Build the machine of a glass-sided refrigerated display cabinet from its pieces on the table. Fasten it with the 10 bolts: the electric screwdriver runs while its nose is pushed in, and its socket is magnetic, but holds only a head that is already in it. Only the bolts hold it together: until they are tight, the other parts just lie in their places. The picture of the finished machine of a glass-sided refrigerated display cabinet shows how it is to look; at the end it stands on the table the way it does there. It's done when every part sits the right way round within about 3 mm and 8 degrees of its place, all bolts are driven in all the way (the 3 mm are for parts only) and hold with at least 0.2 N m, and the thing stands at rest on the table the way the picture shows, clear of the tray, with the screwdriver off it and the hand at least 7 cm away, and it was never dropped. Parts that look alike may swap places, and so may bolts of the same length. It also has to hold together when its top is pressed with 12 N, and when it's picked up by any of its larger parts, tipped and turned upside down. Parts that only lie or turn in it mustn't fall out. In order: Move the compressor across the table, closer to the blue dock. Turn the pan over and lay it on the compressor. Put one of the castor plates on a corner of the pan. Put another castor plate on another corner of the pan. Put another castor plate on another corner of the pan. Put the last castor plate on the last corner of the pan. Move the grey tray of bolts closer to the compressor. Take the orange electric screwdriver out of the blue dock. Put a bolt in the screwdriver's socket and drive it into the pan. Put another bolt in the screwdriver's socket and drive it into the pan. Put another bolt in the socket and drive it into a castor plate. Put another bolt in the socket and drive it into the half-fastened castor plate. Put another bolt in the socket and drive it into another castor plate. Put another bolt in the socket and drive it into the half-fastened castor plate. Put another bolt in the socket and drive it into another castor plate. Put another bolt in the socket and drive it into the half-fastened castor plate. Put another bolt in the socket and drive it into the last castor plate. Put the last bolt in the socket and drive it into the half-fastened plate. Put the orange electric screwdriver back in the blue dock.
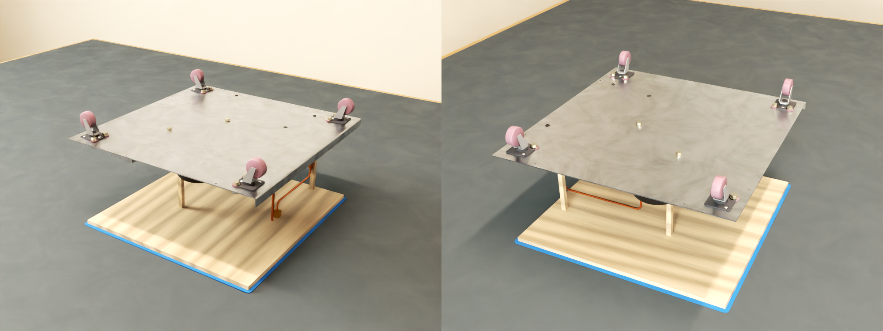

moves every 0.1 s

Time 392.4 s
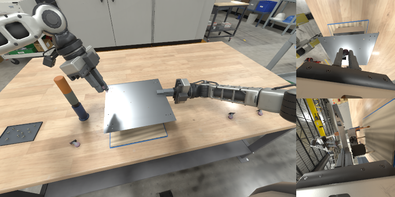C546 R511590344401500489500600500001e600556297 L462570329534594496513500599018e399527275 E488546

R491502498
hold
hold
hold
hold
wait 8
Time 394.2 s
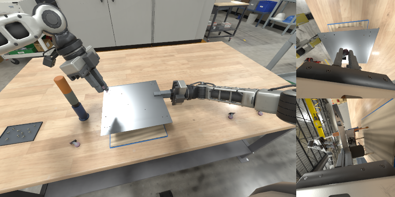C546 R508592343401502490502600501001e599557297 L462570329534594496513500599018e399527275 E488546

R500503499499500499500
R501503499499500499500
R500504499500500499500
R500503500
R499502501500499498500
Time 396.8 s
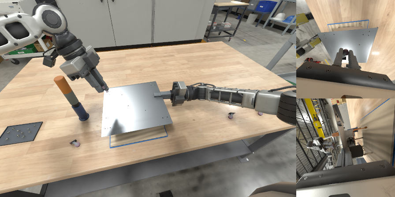C546 R508593343400502491502600500001e599557297 L462570329534594496513500599018e399527275 E488546

R499501500500499498500
hold
hold
hold
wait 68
L500498500
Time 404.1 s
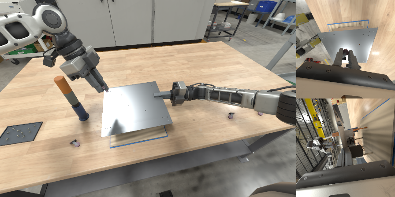C546 R508593343400502490502600500001e599557297 L462570329534594496513500599018e399527275 E488546

L500492500
L500486500502501500500
L500483498505503500500
L499483497508505501500
R500500499 L499489496511507501500
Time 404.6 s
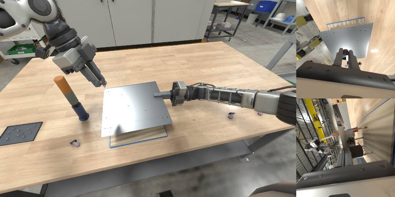C546 R508593343400502490502600500001e599557297 L462563328533594503518491598018e397524274 E488546

L500496496514509501500
R500501499 L500499495515510501500
L499499495515510501500
L499499495515509501500e487500486
R500501498 L500499495515509501500
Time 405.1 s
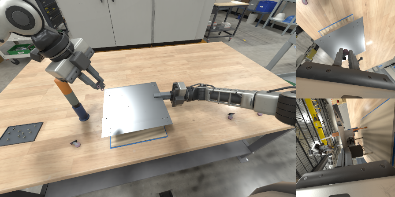C546 R508594343400502490502600500001e599558297 L461563326533592521534468588018e391525267 E488546

L500500495516510501500
L500501496516510502500
L500499496515510502500
L500499495515510501500
L501500494515510501500
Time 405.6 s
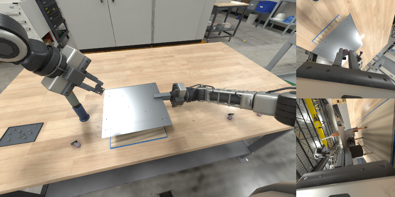C546 R508595343400502491502600500001e598558297 L462563323537583543552444564018e384529258 E488546

L501500494515510501500
L501501494515510501500
L501501494516510501500
L501502494516509501500
L501502494515509501500
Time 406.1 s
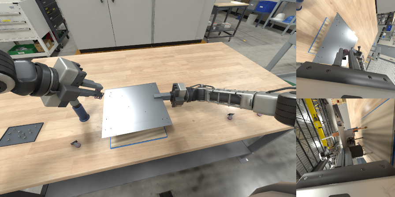C546 R508595343400502491502600500001e598558297 L462564320544568558563430534018e379533248 E488546

L500501494515510501500
L500501494515510502500
L501502493515510502500
L501503493516510501500
L501503493516510501500
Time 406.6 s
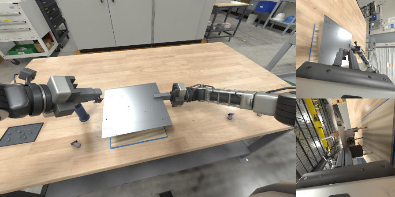C546 R508595343400502491502600500001e598558297 L463565317554551566569427500018e376536237 E488546

L501503492515510501500
L501503492515509501500
L502503492516509501500
L502503492515510501500
L501504493515510501500
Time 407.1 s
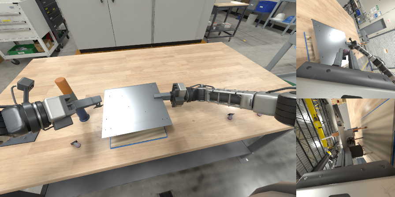C546 R508595343400502491502600500001e598558297 L464567312566533567567434467018e374539228 E488546

L501505493516510501500
L501505492515510501500
L501505491515510502500
L501506491515510502500
L501507490515510501500
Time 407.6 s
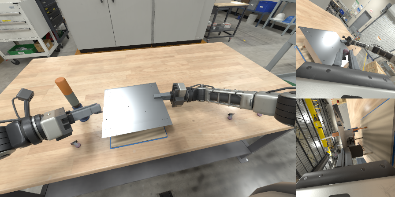C546 R508595343400502491502600500001e598558297 L464570308578516561560450437018e374539224 E488546

L501507491515510501500
L502507491516509501500
L502507490516509501500
L501508490515510501500
L501509490515510502500
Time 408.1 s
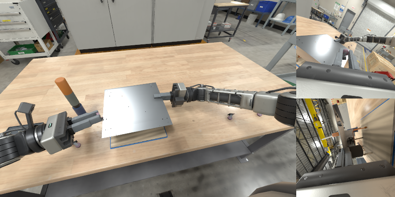C546 R508595343400502491502600500001e598558297 L465574303587503550548471417018e375543225 E488546

L501509490515510502500
L501509490515510501500
L501509490515510501500
L501509491515510501500
L501509491514509501500
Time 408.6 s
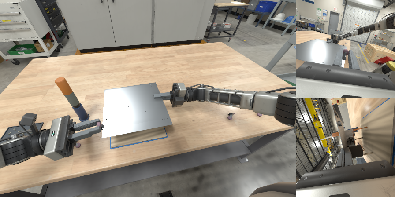C546 R508595343400502491502600500001e598558297 L466579297595493530530501405018e376547229 E488546

L500510492511507501500
L500512494508505501500
L500515496506504501500
L500515498
L500512499
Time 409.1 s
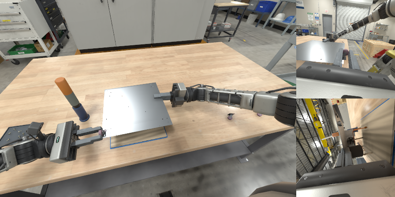C546 R508595343400502491502600500001e598558297 L466587294597491522523513403018e378552233 E488546

hold
L500501500
hold
L500500500501500500500
hold
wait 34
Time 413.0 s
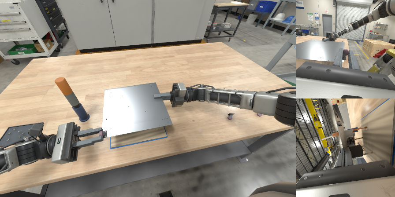C546 R508595343400502491502600500001e598558297 L466588295597491522523513404018e378552233 E488546

L500500502
L500500504
L500501505
L500501505499500500500
L500501505
